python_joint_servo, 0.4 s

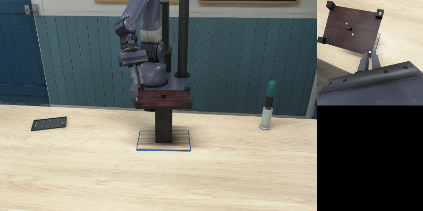R joints 14 6 116 32 43 -70, 417 -6 228, 39 27 -88, 57 -82 0, 12. Torso joints 466. Base. Camera 1507 201 649, -90 -10 -43, -11 99 -1
arm.servo_j([0.247, 0.104, 2.022, 0.563, 0.752, -1.215])
arm.gripper.move(0.012)
torso.move(0.466)
base.move(0.000, 0.000, 0.000)

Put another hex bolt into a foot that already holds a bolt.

arm.servo_j([0.298, 0.119, 1.940, 0.421, 0.879, -1.125])
arm.gripper.move(0.017)
